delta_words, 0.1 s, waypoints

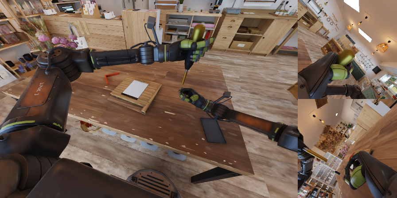R 156 371 381, -98 -13 -12, -12 -1 99, 0, tips 18 39 106, 20 52 108, 7 45 63, -10 43 56, -22 42 51. L 198 125 327, 69 -7 -72, -70 15 -70, 0, tips 36 -63 102, 19 -35 72, 5 -34 72, -9 -29 66, -21 -28 66. Base. Head 17 47. Camera 542, 0 73 68, 100 0 0

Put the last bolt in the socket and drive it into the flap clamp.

R right 9 down 5 away 11 tipaway 1 cw 6 tipright 5 open 1t501504498i500497497m500500501r500500500l500500500 L up 29 tipaway 1 open 1t498497499i501492484m499489484r499486489l499489481 B500500500 E496500
